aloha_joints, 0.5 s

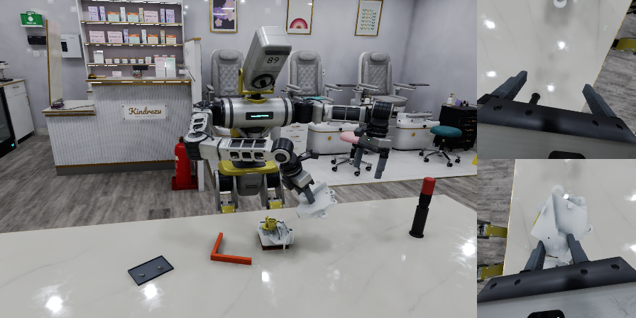R joints 80 14 -80 76 -78 73 -47, 469 72 180, -14 51 -85, 96 26 0, 42. L joints 89 66 -74 102 -83 98 129, 434 309 248, 4 -12 -99, -100 -2 -4, 110. Torso joints 386. Base. Camera 1327 -342 645, -92 19 -34, 20 98 1
[1.550, 1.145, -1.296, 1.785, -1.453, 1.716, 2.250, 1.00, 1.400, 0.242, -1.388, 1.322, -1.366, 1.274, -0.822, 0.39, 0.386, 0.000, 0.000, 0.000]

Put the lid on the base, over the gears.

[1.579, 1.127, -1.326, 1.763, -1.512, 1.817, 2.203, 1.00, 1.488, 0.105, -1.474, 1.251, -1.481, 1.399, -1.317, 0.30, 0.391, 0.000, 0.000, 0.000]
